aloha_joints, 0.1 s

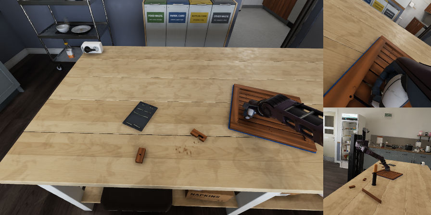R joints 80 35 -105 61 69 -33 49, 666 -210 767, 3 14 -99, 100 -8 2, 0, tips 15 32 90, 16 43 92, 6 37 55, -8 36 48, -18 35 43. Torso joints 582. Base. Head 16 47. Camera 128 20 1303, 65 19 -73, 28 -96 0
[1.394, 0.618, -1.832, 1.063, 1.210, -0.576, 0.859, 0.00, 0.015, 0.032, 0.090, 0.016, 0.043, 0.092, 0.006, 0.037, 0.055, -0.008, 0.036, 0.048, -0.018, 0.035, 0.043, 0.582, 0.000, 0.000, 0.000, 0.286, 0.820]

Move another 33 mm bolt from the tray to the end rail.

[1.392, 0.614, -1.832, 1.064, 1.202, -0.577, 0.868, 0.00, 0.015, 0.029, 0.090, 0.016, 0.046, 0.092, 0.006, 0.037, 0.055, -0.008, 0.035, 0.048, -0.018, 0.035, 0.043, 0.582, 0.000, 0.000, 0.000, 0.286, 0.820]
